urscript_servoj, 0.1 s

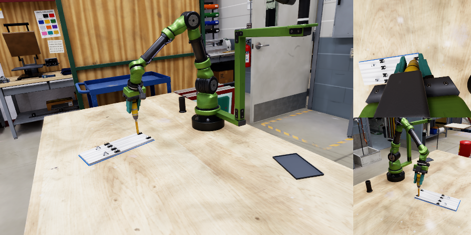R joints -22 11 -26 120 -40 53 75, 360 -98 141, 10 -40 -91, -96 -26 1, 34. Camera 621 1013 473, -38 -86 -33, -90 43 -8
servoj([-0.3833, 0.1943, -0.4536, 2.0902, -0.7018, 0.9281, 1.3091])
rq_move(164)

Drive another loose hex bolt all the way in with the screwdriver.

servoj([-0.3827, 0.2042, -0.4529, 2.0926, -0.7000, 0.9190, 1.3162])
rq_move(255)
